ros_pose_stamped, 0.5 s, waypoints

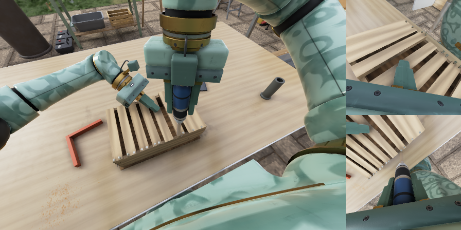R 330 -106 249, -18 10 -98, -50 -87 0, 32. L 461 -79 96, -63 -53 -57, -64 77 0, 0. Base. Head -24 57. Camera 194 -28 457, 50 -22 -84, -41 -91 0
right_pose: {position: {x: 0.3297, y: -0.1061, z: 0.2492}, orientation: {x: -0.961, y: 0.255, z: 0.100, w: 0.026}}
right_gripper: {position: 0.0319}
left_pose: {position: {x: 0.4606, y: -0.0787, z: 0.0962}, orientation: {x: 0.303, y: -0.832, z: 0.158, w: 0.438}}
left_gripper: {position: 0.0000}
base: {forward: 0.0000, left: 0.0000, turn_left: 0.000}
head: {pan: -0.418, tilt: 0.993}

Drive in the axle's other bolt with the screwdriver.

right_pose: {position: {x: 0.3305, y: -0.1067, z: 0.2495}, orientation: {x: -0.960, y: 0.258, z: 0.102, w: 0.027}}
right_gripper: {position: 0.0219}
left_pose: {position: {x: 0.4601, y: -0.0784, z: 0.0902}, orientation: {x: 0.308, y: -0.833, z: 0.154, w: 0.432}}
left_gripper: {position: 0.0002}
base: {forward: 0.0000, left: 0.0006, turn_left: 0.000}
head: {pan: -0.417, tilt: 0.993}
